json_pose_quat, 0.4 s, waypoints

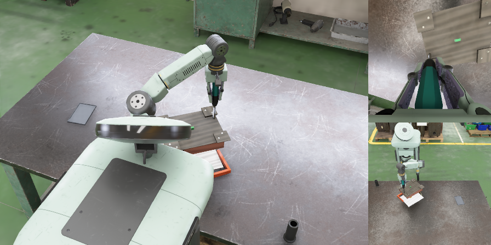R 758 4 319, 0 -1 -100, -44 90 -1, 27. Base. Camera -529 -409 1448, 67 29 -69, 39 -92 -1
{"arm": {"position": [0.758, 0.004, 0.319], "rotation": [0.001, -0.227, 0.974, -0.006], "gripper": 0.027}, "base": [0.000, 0.000, 0.000]}

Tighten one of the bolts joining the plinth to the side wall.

{"arm": {"position": [0.758, 0.004, 0.324], "rotation": [0.005, -0.226, 0.974, -0.006], "gripper": 0.000}}
